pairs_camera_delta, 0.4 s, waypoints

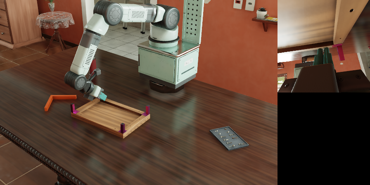R -177 22 1642, 44 34 83, -81 -24 53, 6. Camera 815, 0 -89 -46

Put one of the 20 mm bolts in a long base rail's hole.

position x=+3 y=-1 z=+6 rotation rx=+0.2 ry=+0.4 rz=-0.7 grip=-3
